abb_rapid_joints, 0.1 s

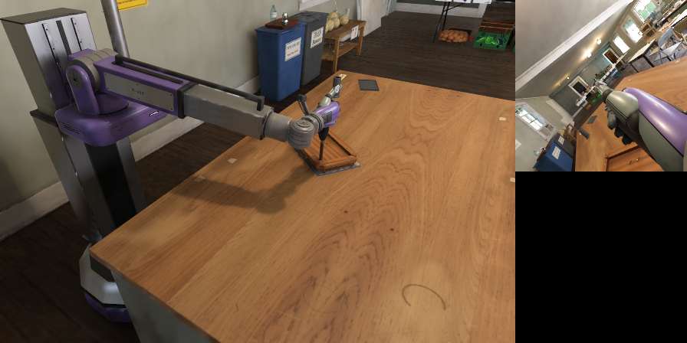R joints -11 82 236 90 -82 -13, 703 358 244, -64 77 -6, 76 64 6, 0, tips 66 95 79, 22 32 67, 5 32 72, -11 31 72, -28 42 76. Torso joints 595. Base. Camera 1123 -619 698, -47 67 -58, 83 56 -2
MoveAbsJ [-10.8,82.1,236.4,90.4,-82.5,-12.8], vmax, fine, tool0;
g_MoveTo 0.0;
Set_thumb [65.6,94.8,79.3];
Set_index [22.1,32.5,67.0];
Set_middle [4.9,32.4,71.8];
Set_ring [-10.7,30.5,72.5];
Set_little [-28.3,42.5,75.9];
Set_torso [595.0];
Set_base [0.0,0.0,0.0];

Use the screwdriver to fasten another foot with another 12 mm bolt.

MoveAbsJ [-10.8,82.1,235.7,90.0,-82.4,-12.9], vmax, fine, tool0;
Set_thumb [64.5,95.4,79.3];
Set_index [21.9,33.5,63.3];
Set_middle [4.9,33.0,66.2];
Set_ring [-11.0,31.4,68.1];
Set_little [-28.3,42.1,74.4];
Set_base [0.0,-0.1,0.0];
